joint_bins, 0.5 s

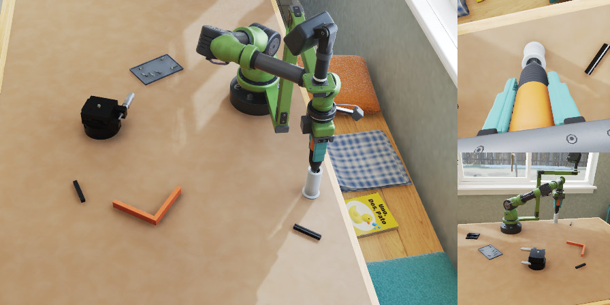R joints -45 61 94 99 -92 105 111, -77 410 162, -5 0 -100, 0 100 0, 36. Camera 364 1585 1354, -13 -70 -70, -99 14 4

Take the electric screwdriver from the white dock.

154 142 145 129 143 119 114 70
